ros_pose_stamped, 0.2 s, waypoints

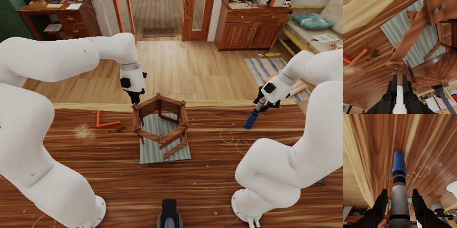R 474 -476 189, -7 34 -94, -98 -17 1, 50. L 484 148 243, -26 -2 -97, -42 -90 13, 11. Camera -83 -3 804, 64 -2 -77, -4 -100 0
right_pose: {position: {x: 0.4739, y: -0.4759, z: 0.1894}, orientation: {x: -0.754, y: 0.633, z: 0.137, w: 0.110}}
right_gripper: {position: 0.0503}
left_pose: {position: {x: 0.4844, y: 0.1476, z: 0.2427}, orientation: {x: 0.967, y: -0.220, z: -0.125, w: 0.040}}
left_gripper: {position: 0.0110}

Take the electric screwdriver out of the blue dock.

right_pose: {position: {x: 0.4738, y: -0.4762, z: 0.1898}, orientation: {x: -0.754, y: 0.634, z: 0.135, w: 0.111}}
right_gripper: {position: 0.0003}
left_pose: {position: {x: 0.4987, y: 0.1357, z: 0.2441}, orientation: {x: 0.967, y: -0.100, z: -0.223, w: 0.069}}
